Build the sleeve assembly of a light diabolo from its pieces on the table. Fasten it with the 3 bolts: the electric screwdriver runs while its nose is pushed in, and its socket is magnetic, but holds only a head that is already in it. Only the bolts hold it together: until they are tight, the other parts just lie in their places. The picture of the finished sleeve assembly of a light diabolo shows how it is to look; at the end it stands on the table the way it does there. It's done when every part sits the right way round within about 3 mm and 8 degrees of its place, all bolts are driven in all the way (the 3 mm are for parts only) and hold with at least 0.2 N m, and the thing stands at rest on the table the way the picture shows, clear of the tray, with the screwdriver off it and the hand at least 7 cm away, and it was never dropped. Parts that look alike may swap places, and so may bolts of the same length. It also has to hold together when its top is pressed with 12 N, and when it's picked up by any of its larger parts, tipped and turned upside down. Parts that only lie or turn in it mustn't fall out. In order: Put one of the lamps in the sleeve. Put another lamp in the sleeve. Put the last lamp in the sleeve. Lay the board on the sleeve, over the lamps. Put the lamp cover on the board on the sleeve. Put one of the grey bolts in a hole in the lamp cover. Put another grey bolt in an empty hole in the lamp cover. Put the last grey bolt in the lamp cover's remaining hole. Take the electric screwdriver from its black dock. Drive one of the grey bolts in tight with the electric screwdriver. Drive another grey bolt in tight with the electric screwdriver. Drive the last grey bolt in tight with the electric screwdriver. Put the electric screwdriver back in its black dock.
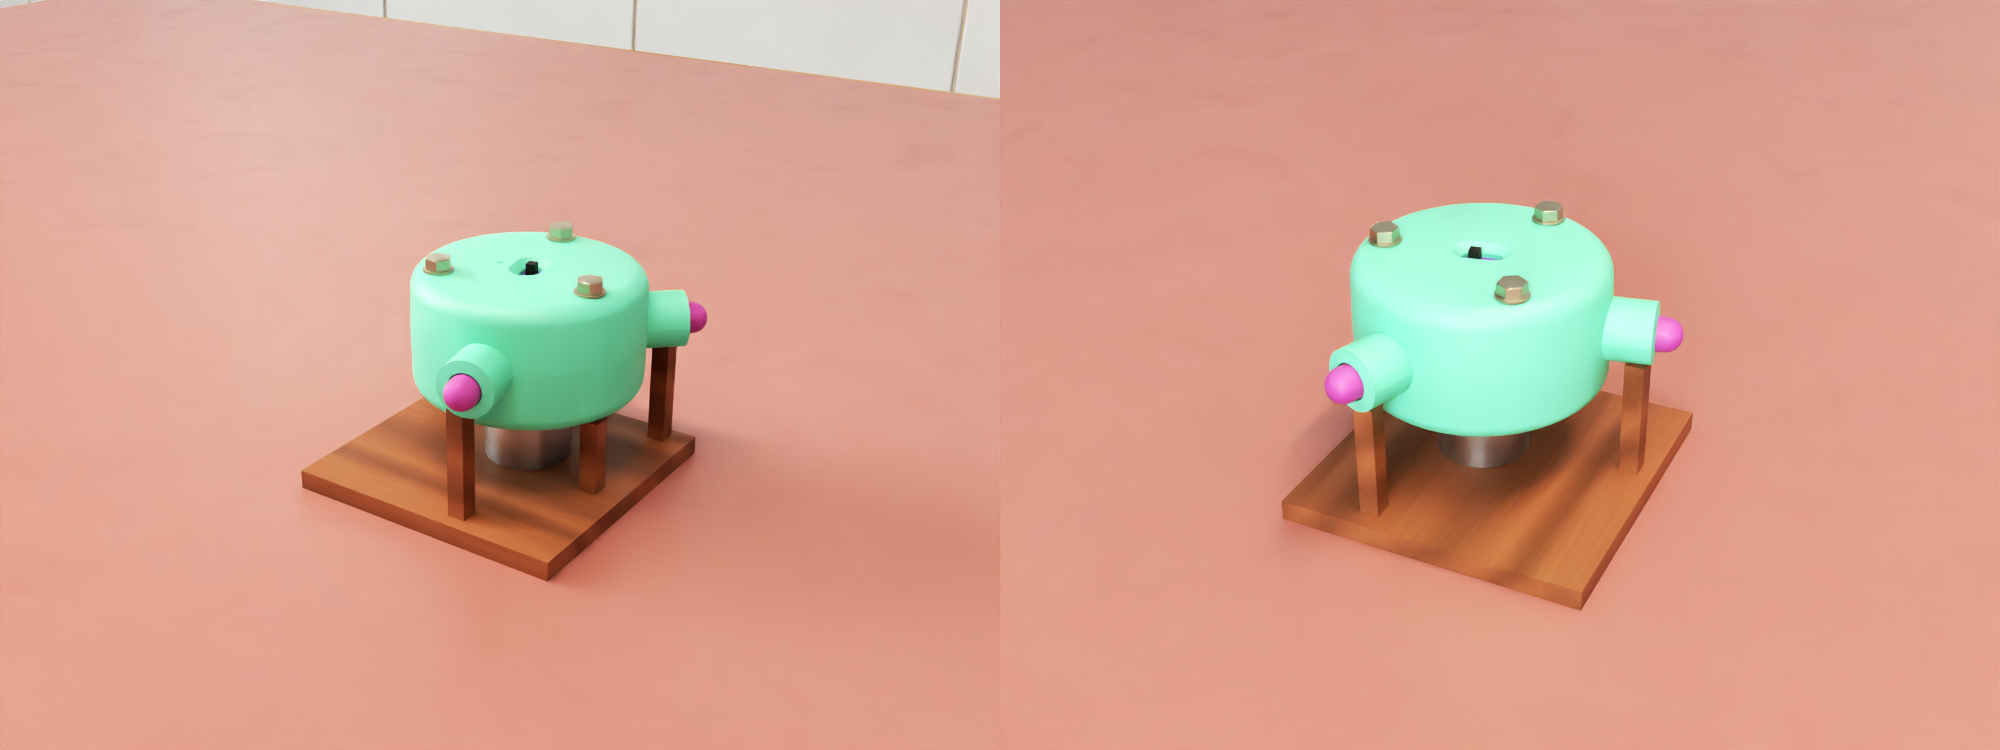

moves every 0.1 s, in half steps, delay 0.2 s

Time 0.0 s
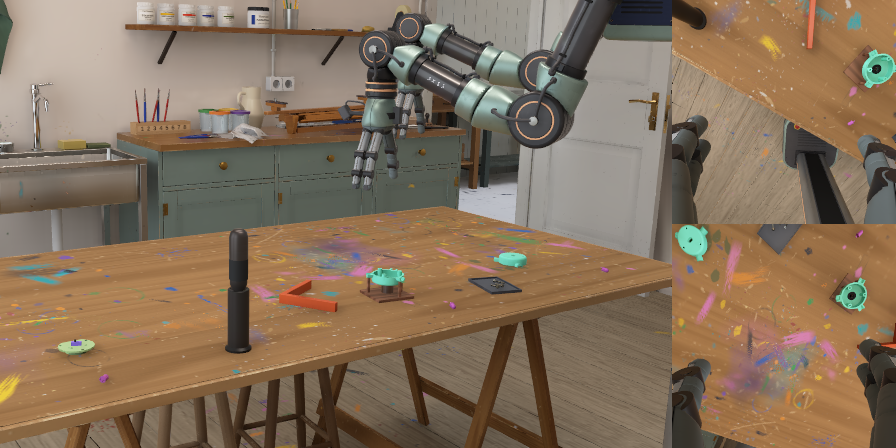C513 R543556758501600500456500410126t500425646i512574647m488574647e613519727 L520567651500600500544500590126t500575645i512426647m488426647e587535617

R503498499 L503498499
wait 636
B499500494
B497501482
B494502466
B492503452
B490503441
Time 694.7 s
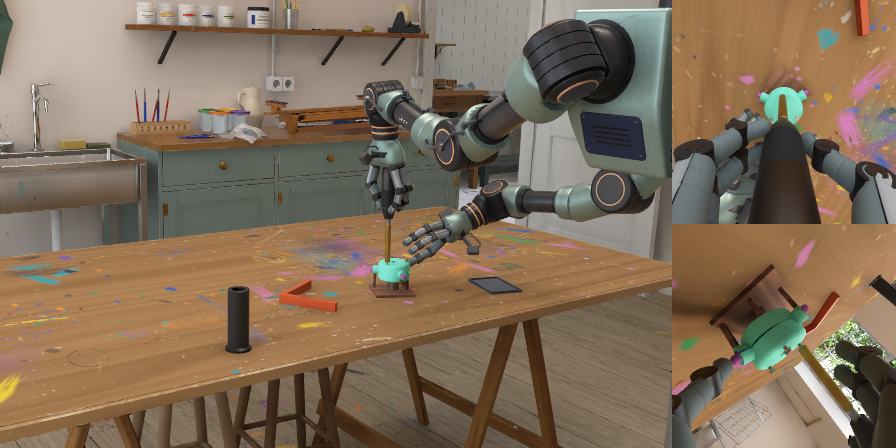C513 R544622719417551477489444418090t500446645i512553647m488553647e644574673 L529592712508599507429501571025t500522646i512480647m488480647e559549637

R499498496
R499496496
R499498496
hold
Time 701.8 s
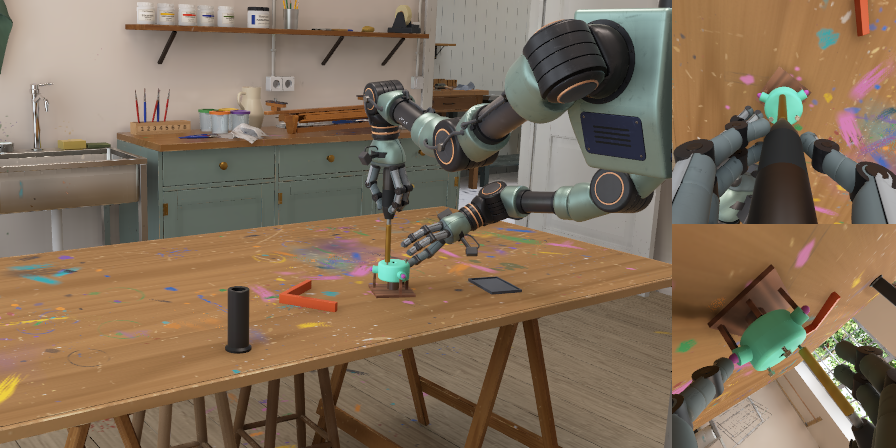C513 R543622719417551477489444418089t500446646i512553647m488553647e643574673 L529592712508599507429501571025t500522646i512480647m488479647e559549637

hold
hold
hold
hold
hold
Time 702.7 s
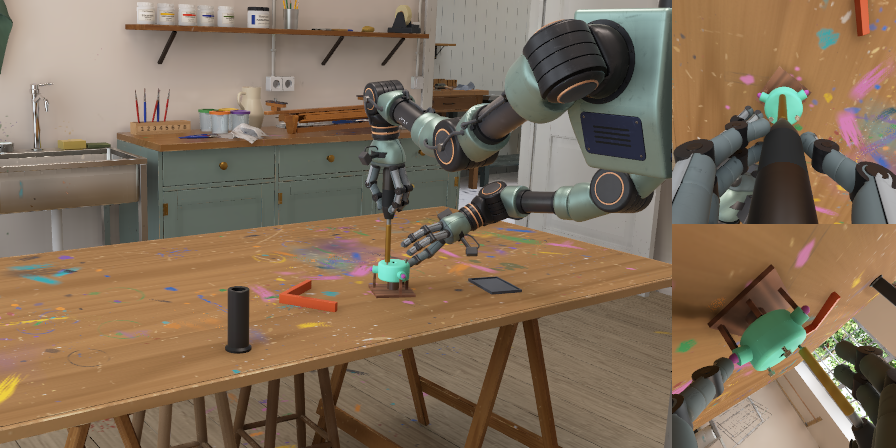C513 R543622719417551477489444418089t500446646i512553647m488553647e643574673 L529592712508599507429501571026t500522646i512480647m488479647e559549637

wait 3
R503498499
R504498501
R505498504
R509496505
R511494506
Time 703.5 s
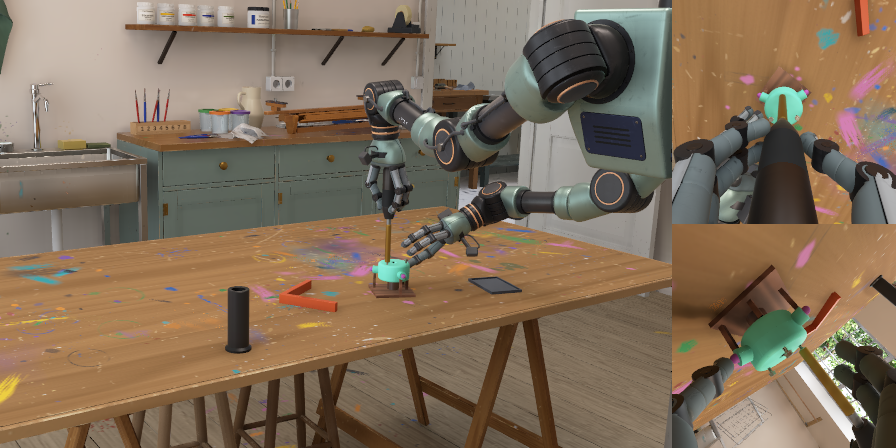C513 R543622719417551477489444418089t500446646i512553647m488553647e643574673 L529592712508599507429501571025t500522646i512480647m488479647e559549637

R510492508
R509492505
R506494502
R504496499
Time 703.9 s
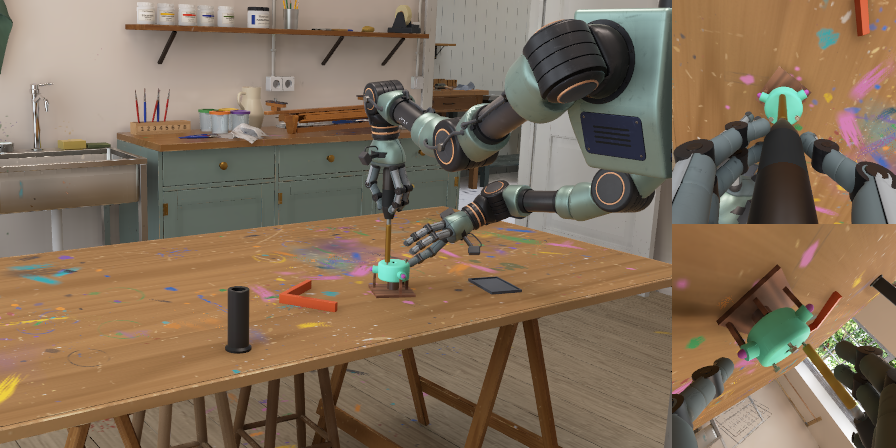C513 R545622721417550477489444418089t500446646i512553647m488553647e644574674 L529592712508599507429501571025t500522646i512480647m488480647e559549637

hold
hold
R501498498
hold
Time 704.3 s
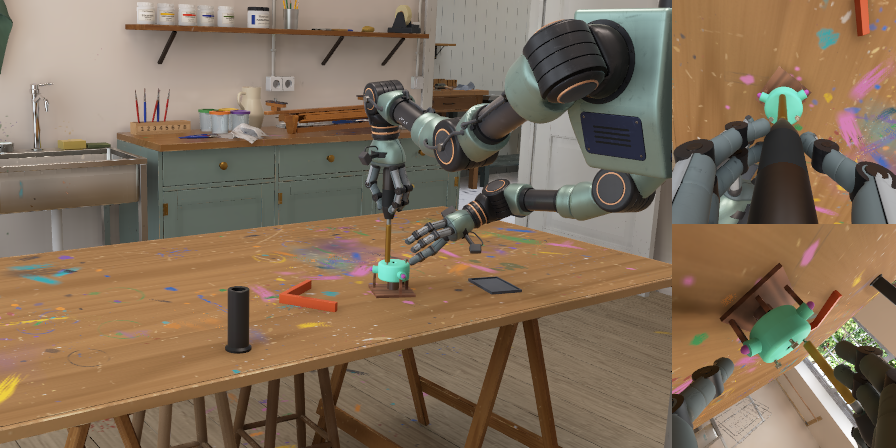C513 R546621721417551477489444418089t500446646i512553647m488553647e645574675 L529592712508599507429501571025t500522646i512480647m488480647e559549637

hold
hold
hold
hold
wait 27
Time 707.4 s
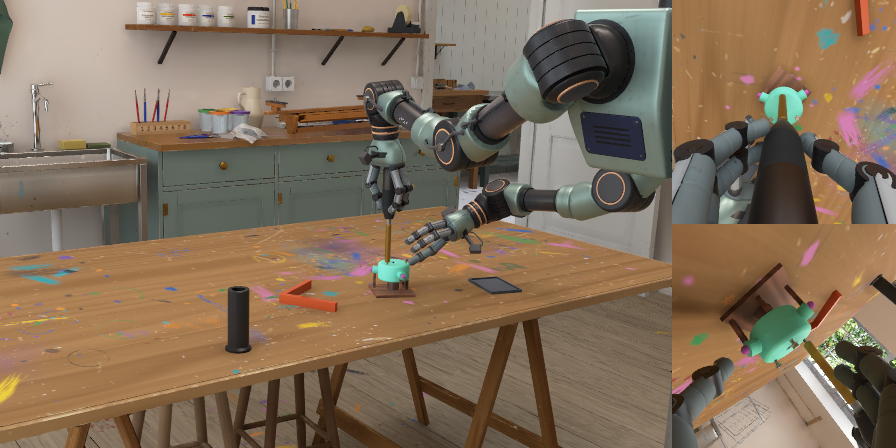C513 R546621721417551477489444418089t500446646i512553647m488553647e645574675 L529592712508599507429501571025t500522646i512480647m488480647e559549637

hold
hold
hold
hold
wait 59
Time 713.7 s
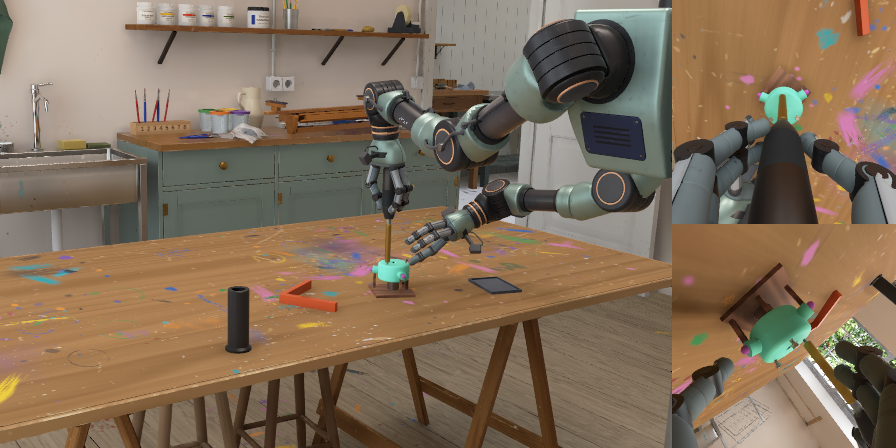C513 R546621721417551477489444418089t500446646i512553647m488553647e645574675 L529592712508599507429501571025t500522646i512480647m488480647e559549637

hold
hold
hold
hold
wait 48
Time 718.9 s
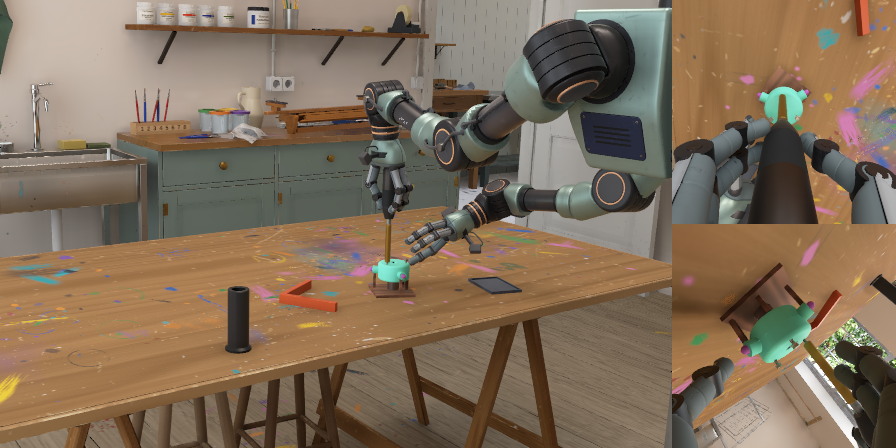C513 R546621721417550477489444418089t500446646i512553647m488553647e645574675 L529592712508599507429501571025t500522646i512480647m488480647e559549637

hold
hold
hold
hold
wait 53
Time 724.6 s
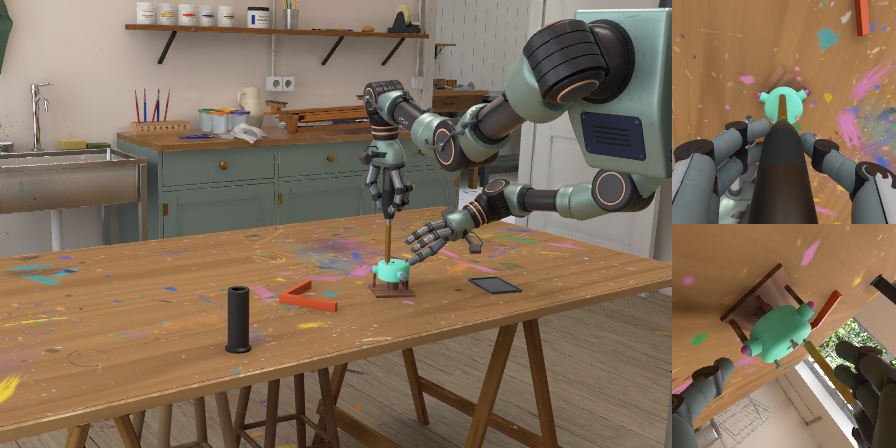C513 R546621721417550477489444418089t500446646i512553647m488553647e645574675 L529592712508599507429501571025t500522646i512480647m488480647e559549637

hold
hold
hold
hold
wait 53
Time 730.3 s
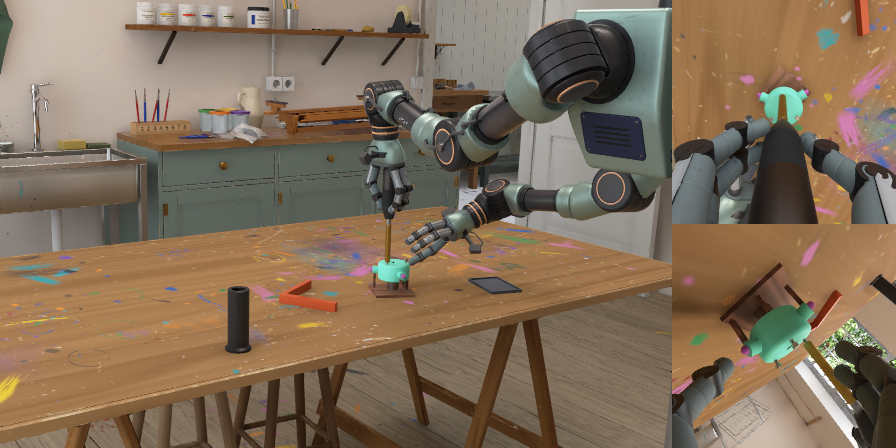C513 R546621721417550477489444418089t500446646i512553647m488553647e645574675 L529592712508599507429501571025t500522646i512480647m488480647e559549637

hold
hold
hold
hold
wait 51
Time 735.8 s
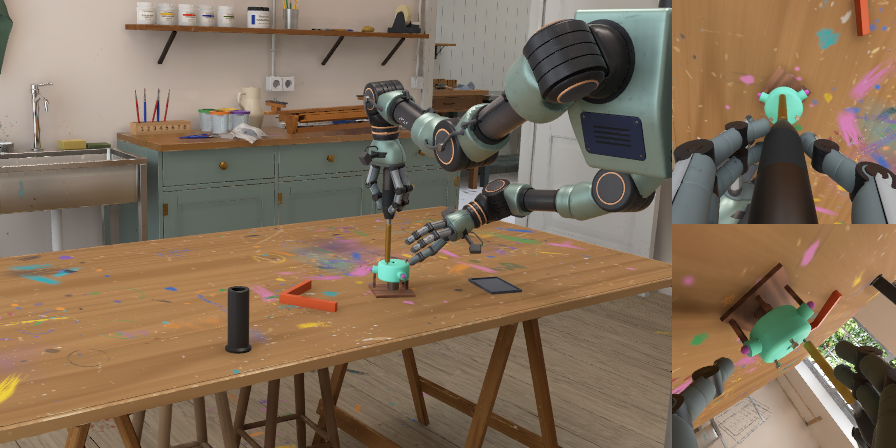C513 R546621721417550477489444418089t500446646i512553647m488553647e645574675 L529592712508599507429501571025t500522646i512480647m488480647e559549637

hold
hold
hold
hold
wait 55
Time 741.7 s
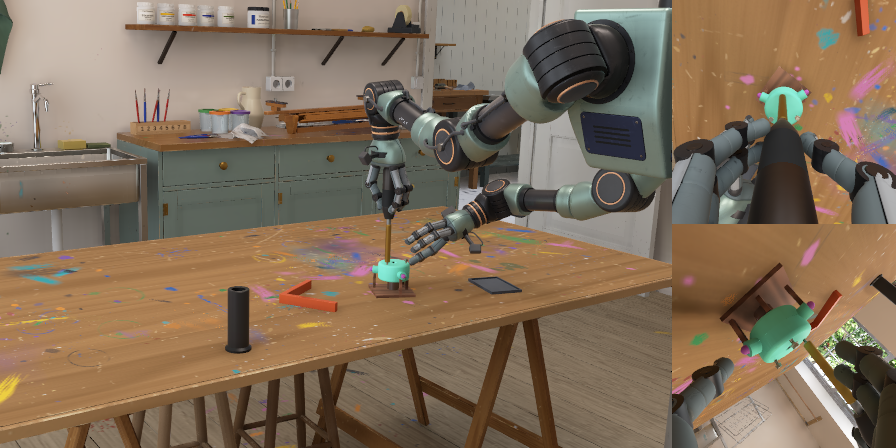C513 R546621721417551477489444418089t500446646i512553647m488553647e645574675 L529592712508599507429501571025t500522646i512480647m488480647e559549637

hold
hold
hold
hold
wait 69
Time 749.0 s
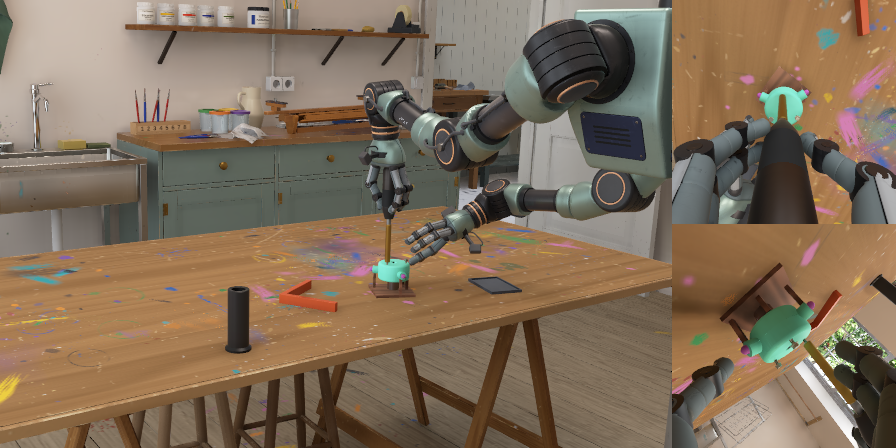C513 R546621721417551477489444418089t500446646i512553647m488553647e645574675 L529592712508599507429501571025t500522646i512480647m488480647e559549637

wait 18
R508496503
R514494507t500497500i500503500m500503500
R523490513496504501500
R529488519490508498500
R527486520478516496500t500497500i500503500m500503500
R520486522466526494500m500502500
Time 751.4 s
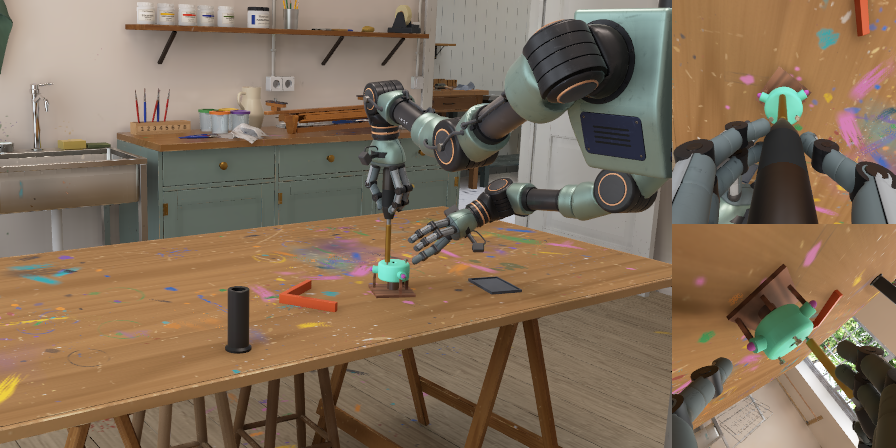C513 R548620723417550477488444418093t500444646i512554647m488554647e646574675 L529592712508599507429501571025t500522646i512480647m488480647e559549637

R507490515454538492500t500495500i500505500m500505500
R498492512446544491500t500498500i500502500m500502500
R495494509441546491500t500495500i500505500m500506500
R494492511439546492500t500498500i500502500m500502500
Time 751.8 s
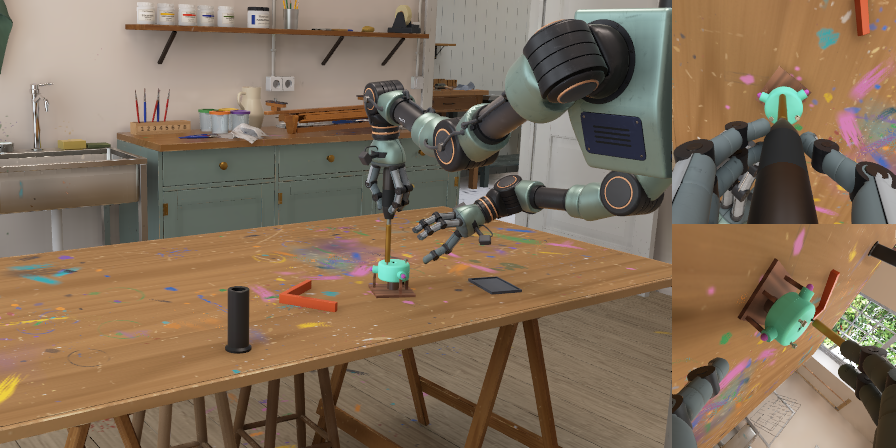C513 R552618728415549481472428437099t500441646i512558647m488557647e650576676 L529592712508599507429501571025t500522646i512480647m488480647e559549637

R495492509440544495500t500494500i500506500m500506500
R495492509440544495500t500498500i500502500m500502500
R495492509439546497500t500494500i500506500m500506500
R495492509439546499500
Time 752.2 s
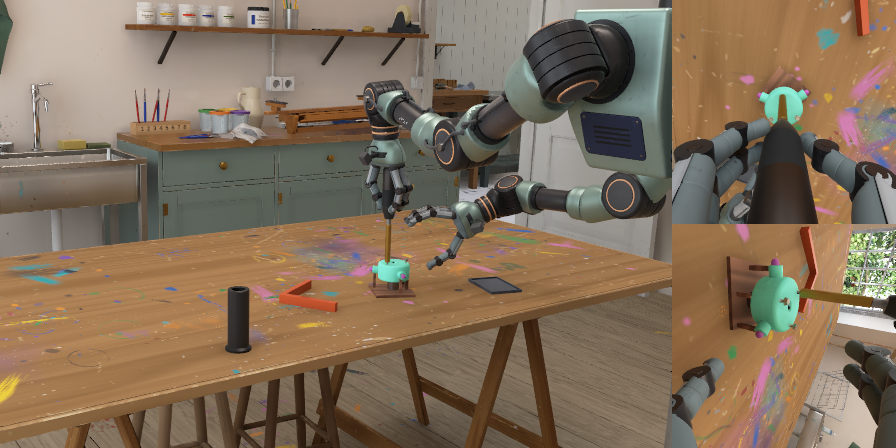C513 R551617731413547489455412485108t500436646i512562647m488562647e650577674 L529592712508599507429501571025t500522646i512480647m488480647e559549637

R497494509438544501500
R497492509438544501500
R495492509437544503500
R495492509437544504500
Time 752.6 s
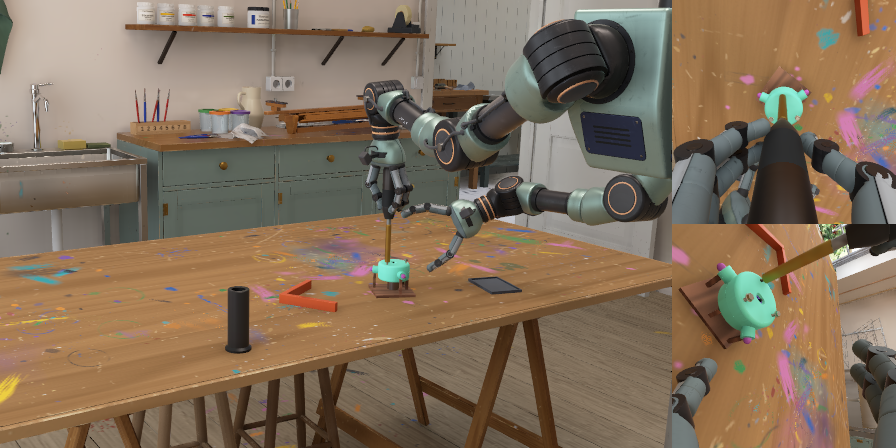C513 R549616733411545497457418538120t500431646i512568647m488568647e650578672 L529592712508599507429501571025t500522646i512480647m488480647e559549637

R494494511436542506500
R492492510438542507500
R490494509440540508500
R489498507446536508500
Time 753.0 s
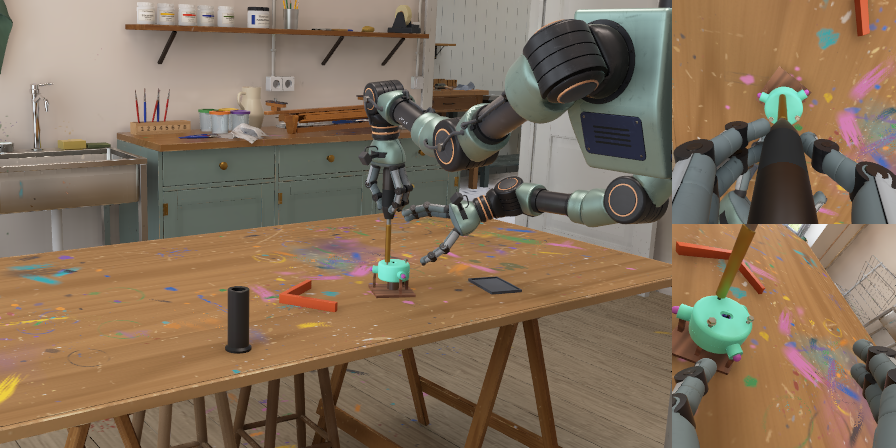C513 R548615735410543505478445580121t500430646i512568647m488568647e650578670 L529592712508599507429501571025t500522646i512480647m488480647e559549637

R488502504457528508500
R487506502470518506500
R489508502484510503500
R491508501
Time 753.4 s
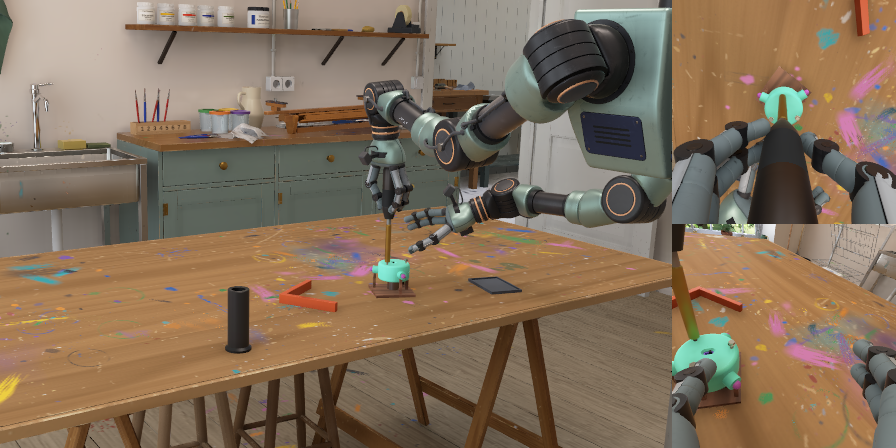C513 R545615738410541511503479598121t500430646i512568647m488568647e648578670 L529592712508599507429501571025t500522646i512480647m488480647e559549637

R494504500500502500500
hold
hold
hold
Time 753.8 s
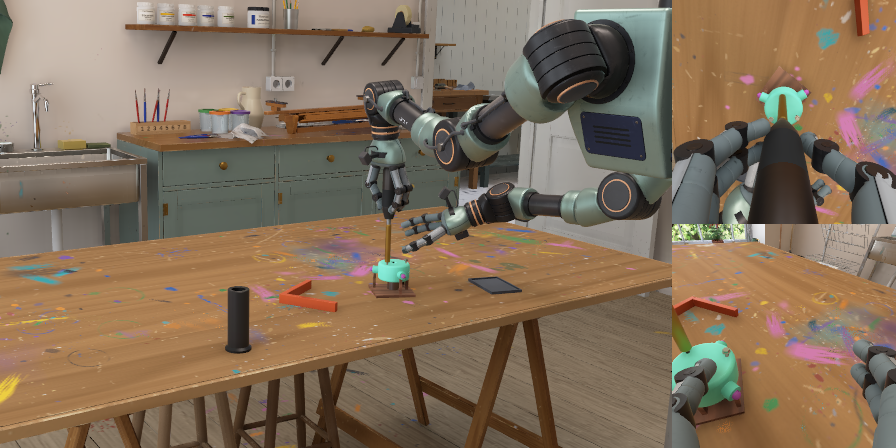C513 R543617738410541513508487599121t500430646i512568647m488568647e646577671 L529592712508599507429501571025t500522646i512480647m488480647e559549637

hold
hold
hold
hold
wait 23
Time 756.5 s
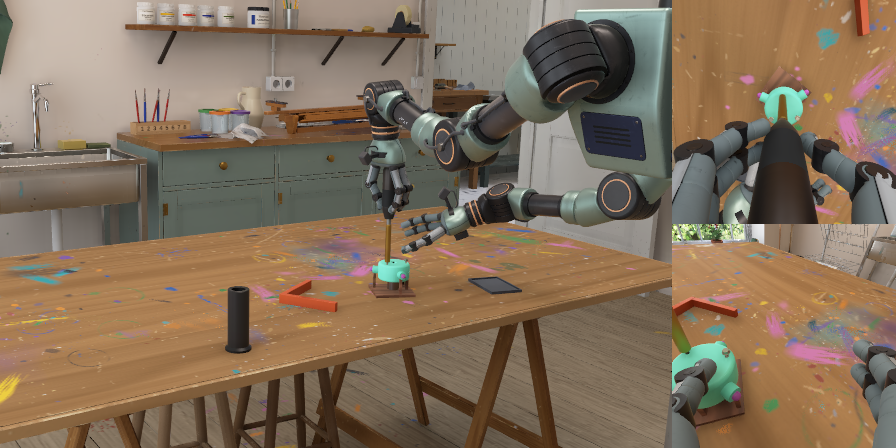C513 R543617738410541513508487599121t500430646i512568647m488568647e646577671 L529592712508599507429501571025t500522646i512480647m488480647e559549637

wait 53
R501496498
R498496499
R494498500
R489500500
R489500500
R492502499
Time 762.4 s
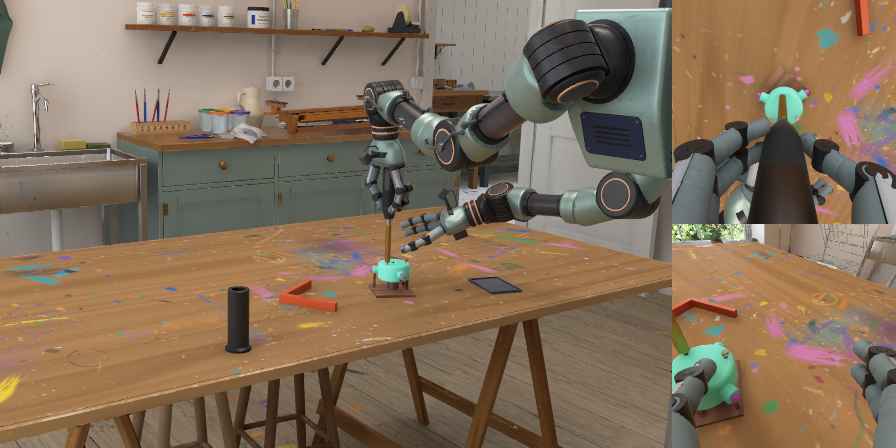C513 R542617738410541513508487599121t500430646i512568647m488568647e646576671 L529592712508599507429501571025t500522646i512480647m488480647e559549637

R496508499
R501510498
R502508501
R500504500
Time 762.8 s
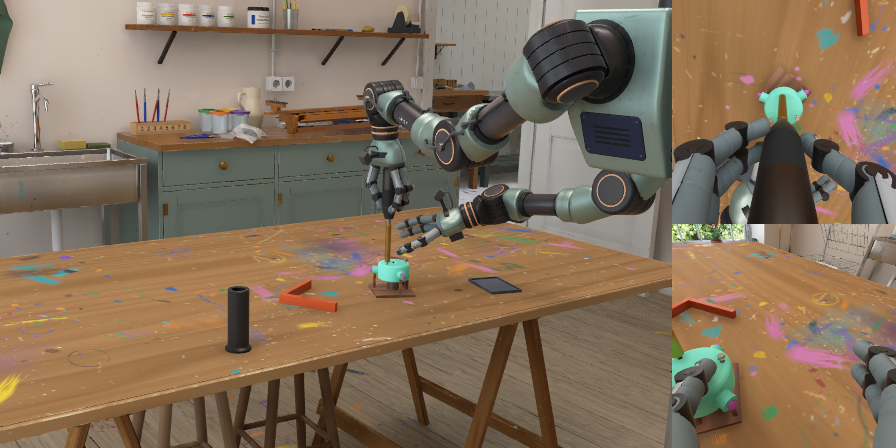C513 R540618739410541513508487599121t500430646i512568647m488568647e644574673 L529592712508599507429501571025t500522646i512480647m488480647e559549637

R501502498
hold
hold
hold
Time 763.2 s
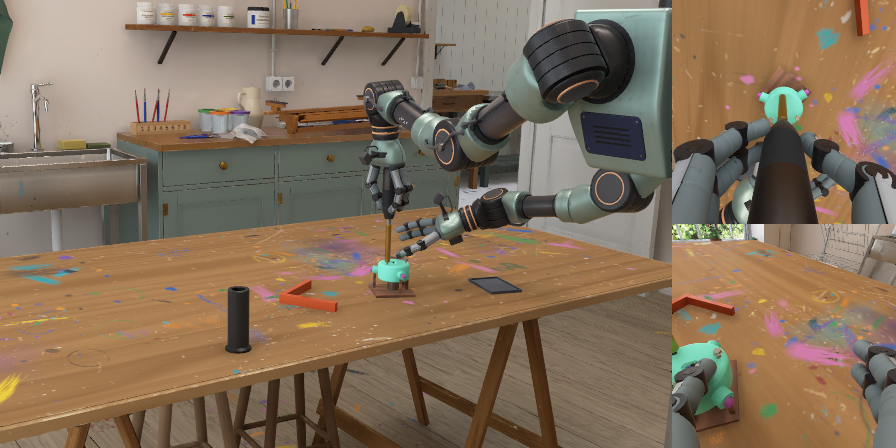C513 R540620739410541513508487599121t500430646i512568647m488568647e644574674 L529592712508599507429501571025t500522646i512480647m488480647e559549637

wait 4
R501498498
R501502498
R501508498
R503512497
R503512497
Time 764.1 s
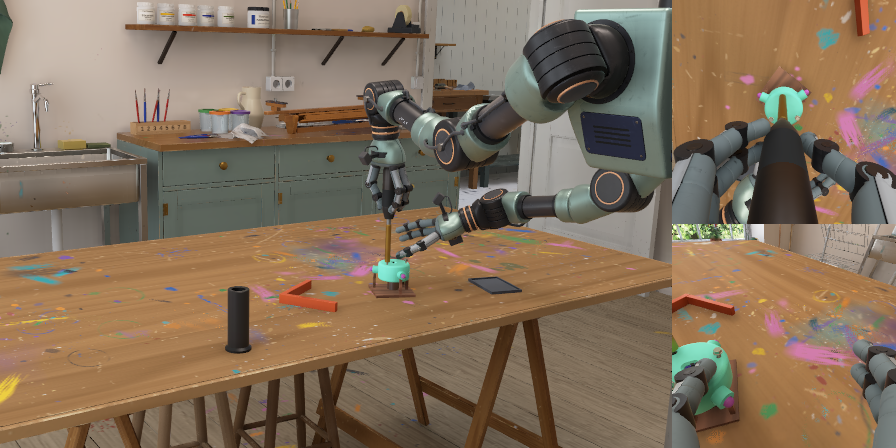C513 R540621739410541513508487599121t500430646i512568647m488568647e643573674 L529592712508599507429501571025t500522646i512480647m488480647e559549637

R503516497
R503516497t500501500
Rt500501499
Lt500497499
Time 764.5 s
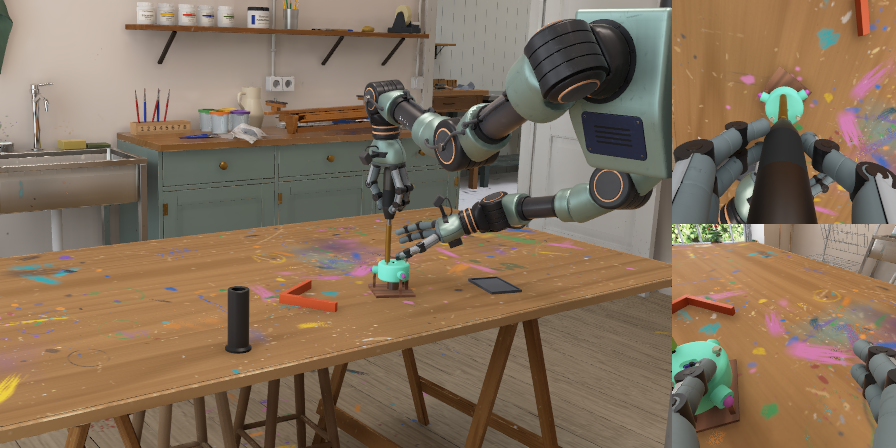C513 R540622739409540512508488599121t500430646i512568647m488568647e643572675 L529592712508599507429500571025t500522646i512480647m488479647e559549637

hold
hold
hold
Rt500502501
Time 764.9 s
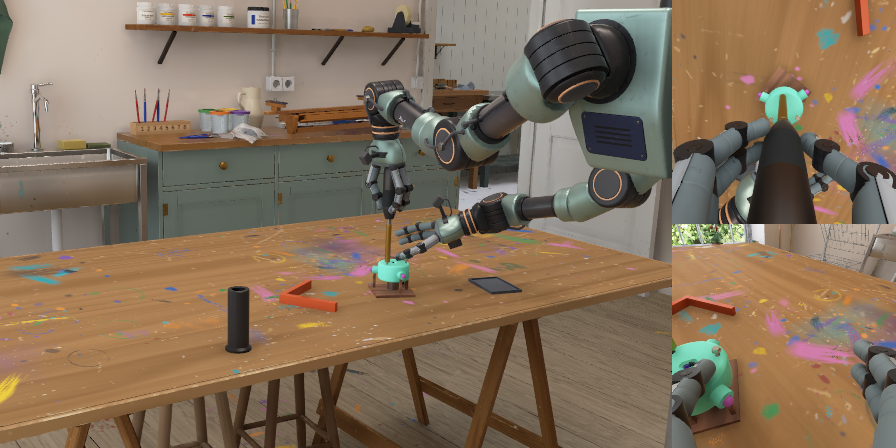C513 R540622739409540512508489599121t500430645i512568647m488568647e643572676 L529592712508599507429500571026t500522646i512480647m488478647e559548637

Lm500503499
Li500501500
hold
R503514497t500502502
hold
Rt500501501 Lt500496499i500502499m500504499
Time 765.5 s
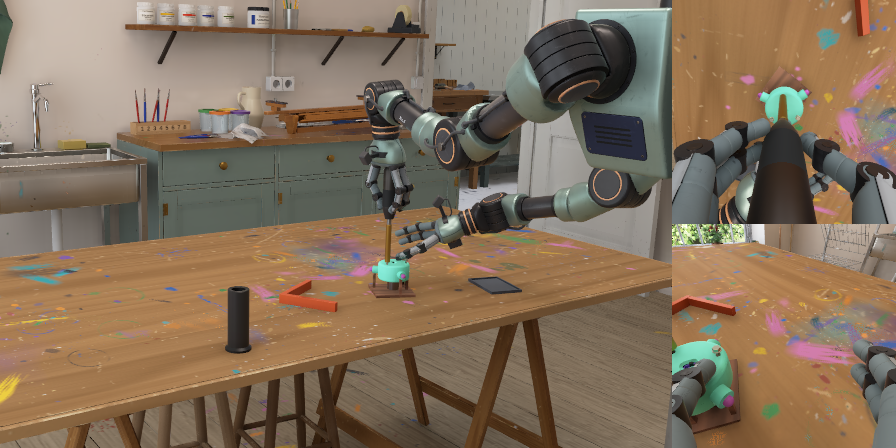C513 R540622739409540512508489599120t500431645i512568647m488568647e643572676 L529592712508599507429500571027t500523646i512480647m488477647e559548637

R504514495
hold
Rt500500499
Li500501500
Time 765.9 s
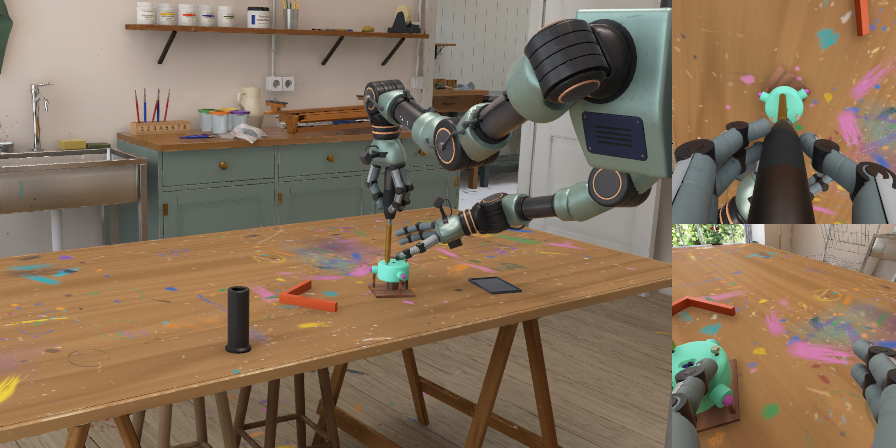C513 R540622739409539512508490599120t500431646i512568647m488568647e643572676 L529592712508599507429500571025t500521645i512481646m488478647e559549637

Lt500497500
Lt500496499m500505499
Lt500497499
R504516495 Lt500498499m500504499
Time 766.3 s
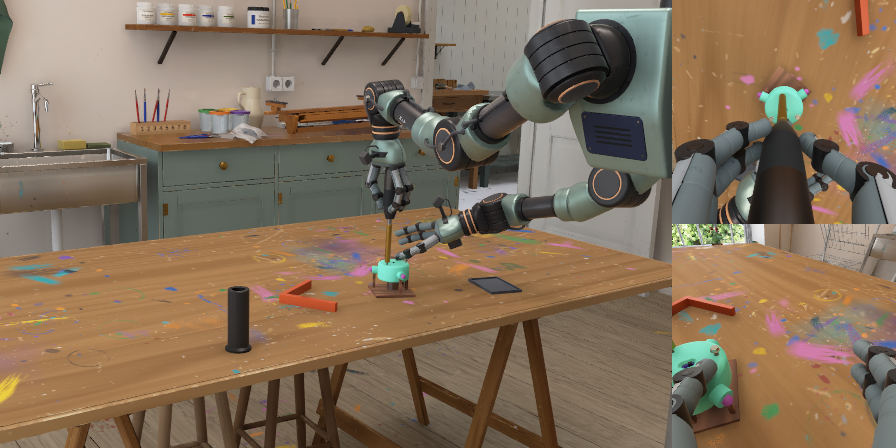C513 R540622739409539512508490599120t500431645i512568647m488568647e643572676 L529592712508599507429500571025t500521645i512481646m488477647e559548637

Rt500499501
Lt500499500i500499500
Li500499500m500503499
hold
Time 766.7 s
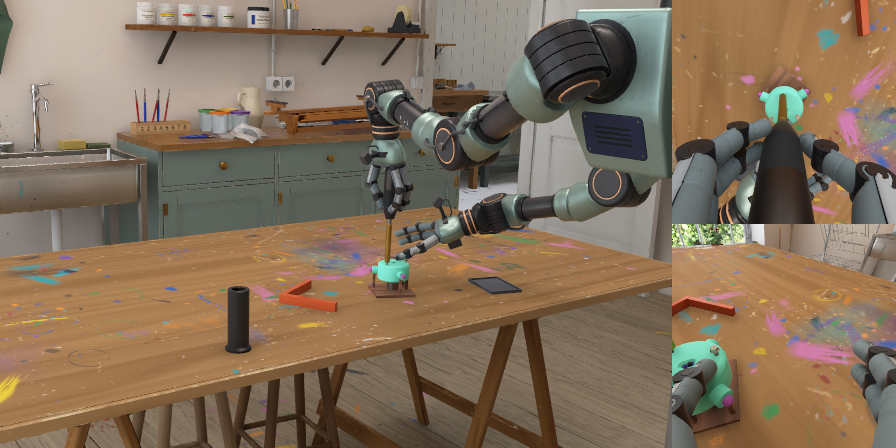C513 R540622739409539512509490599120t500431645i512568647m488568647e642572676 L529592712508599507429500571024t500521645i512481646m488478647e559548637

Lm500502500
hold
Rt500499499
hold
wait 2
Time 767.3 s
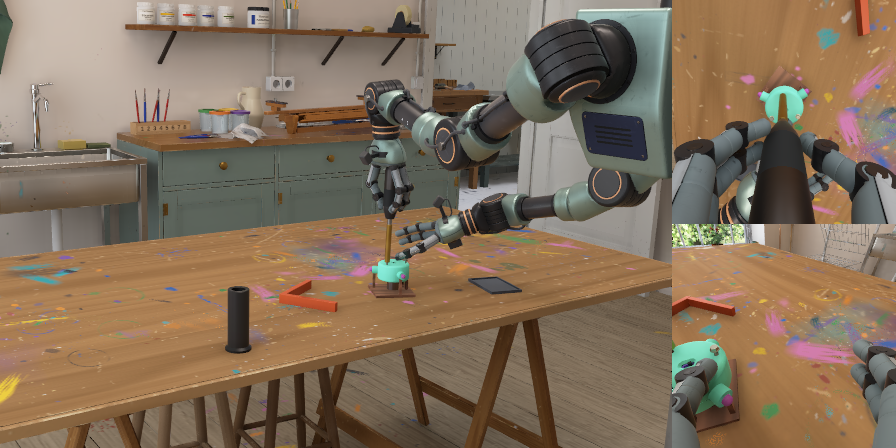C513 R540622739409539512508490599120t500431646i512568647m488568647e642571676 L529592712508599507429500571025t500521645i512481646m488478647e559548637

Lt500499500
hold
R504514495
Lm500503499
hold
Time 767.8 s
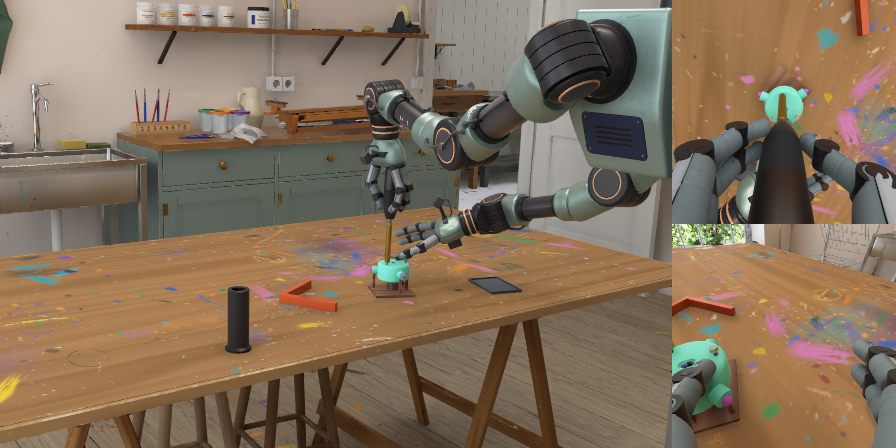C513 R540622739409539512508490599121t500430645i512568647m488568647e642571676 L529592712508599507429500571026t500522646i512480646m488477648e559548637

Rt500500501
Rt500501501
hold
hold
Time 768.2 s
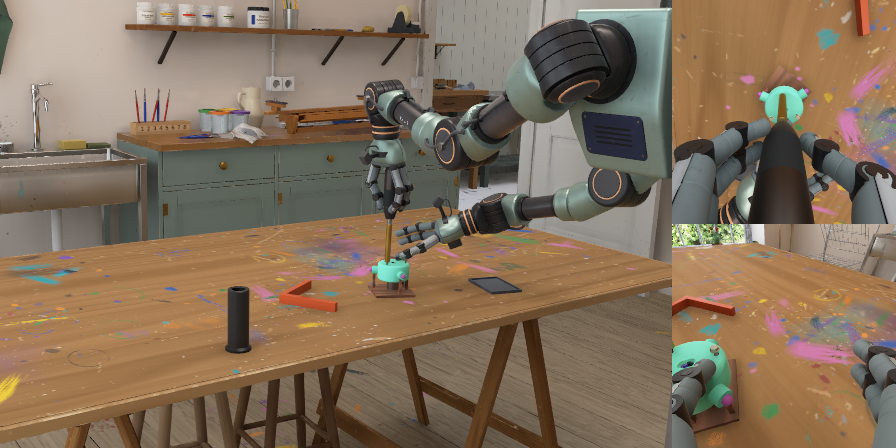C513 R540622739409539512508490599121t500430645i512568647m488568647e642572676 L529592712508599507429500571027t500522646i512480646m488477648e559548637

Lt500498499
hold
hold
Rt500501500
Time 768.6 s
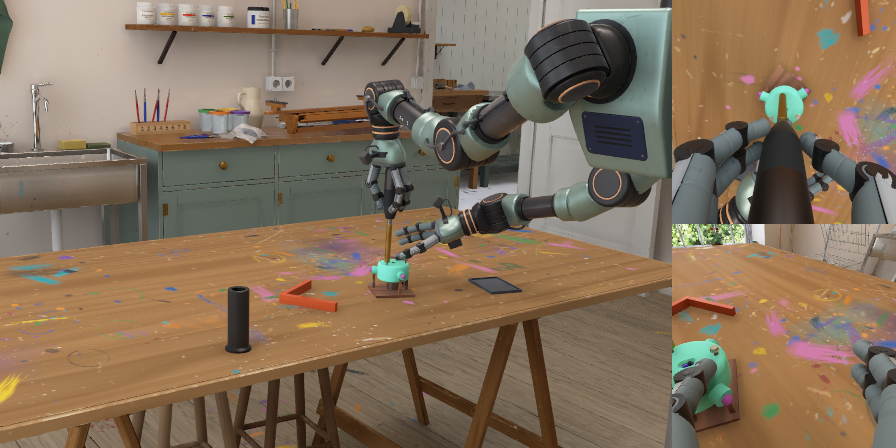C513 R540622739409539512508490599120t500431646i512568647m488568647e642572676 L529592712508599507429500571026t500522646i512480646m488477647e559548637

Lt500497500m500504499
Lt500495499i500502500m500505499
Lt500496499
Lt500497499i500501500m500504499
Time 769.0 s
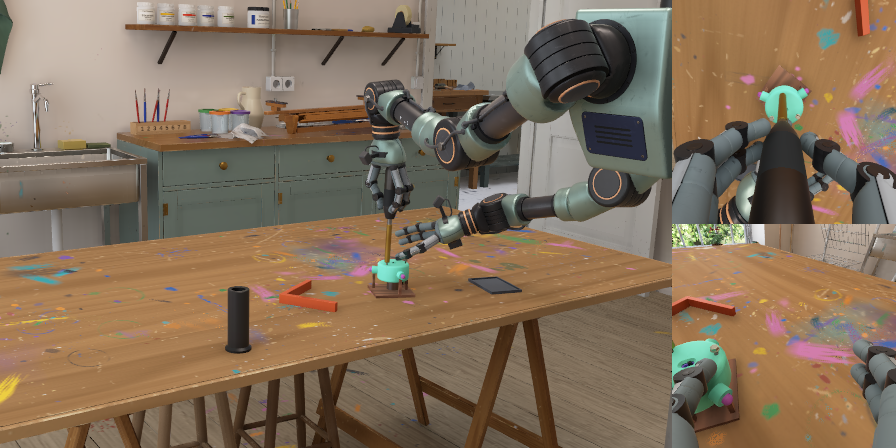C513 R540622739409539512508490599120t500431645i512568647m488568647e642572676 L529592712508599507429500571026t500522646i512480646m488478647e559548637

Lt500498500
Lm500503499
Lt500499500i500499500
hold
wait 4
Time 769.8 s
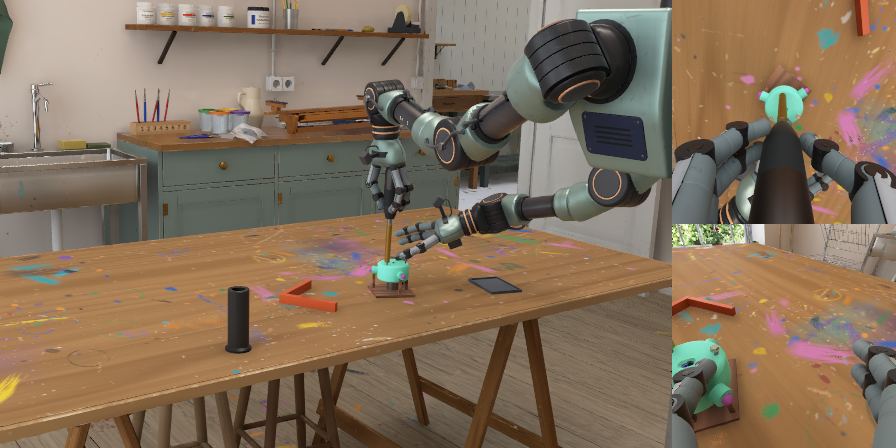C513 R540622739409539512508490599120t500431645i512568647m488568647e642572676 L529592712508599507429500571026t500522646i512480647m488478647e559548637

hold
hold
hold
hold
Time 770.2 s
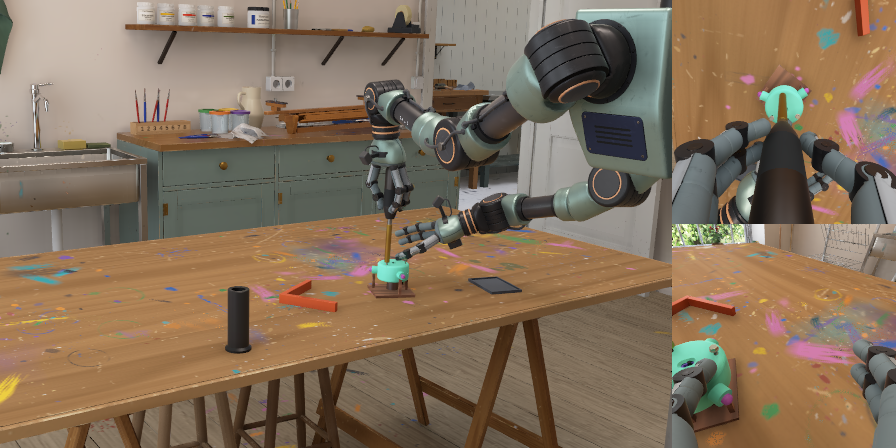C513 R540622739409540512508490599120t500431645i512568647m488568647e642572676 L529592712508599507429500571026t500522646i512480647m488478647e559548637

hold
hold
hold
hold
